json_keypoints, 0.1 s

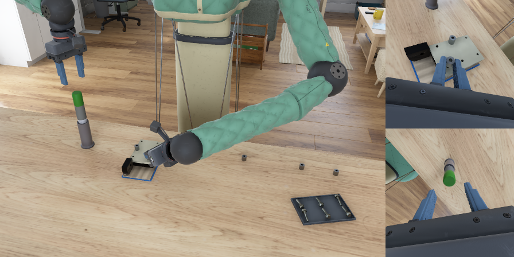R 557 -270 264, 0 0 -100, 94 -34 0, 56. L 620 -4 61, -46 -69 -56, -84 54 1, 15. Base. Camera 1413 334 721, -81 -21 -55, -24 97 0
{"right": {"points": [556.4, -269.6, 384.1, 521.0, -256.9, 264.0, 592.1, -282.8, 264.2]}, "left": {"points": [675.0, 79.1, 127.5, 605.7, 5.3, 60.8, 635.0, -13.7, 60.4]}, "base": [0.0, 0.0, 0.000]}

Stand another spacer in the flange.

{"left": {"points": [674.0, 79.6, 117.9, 607.6, 4.6, 50.3, 632.2, -11.3, 50.2]}}
